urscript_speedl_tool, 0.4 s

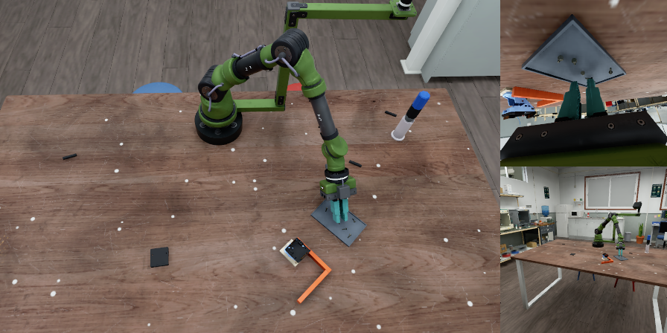R 297 975 403, 17 74 -65, 96 1 26, 14. Camera 1013, 2 86 51, 100 -2 0

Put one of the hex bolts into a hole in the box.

speedl(in_tool([0.027, 0.002, 0.021, 0.03, -0.27, 0.04]), a=5)
rq_move(215)
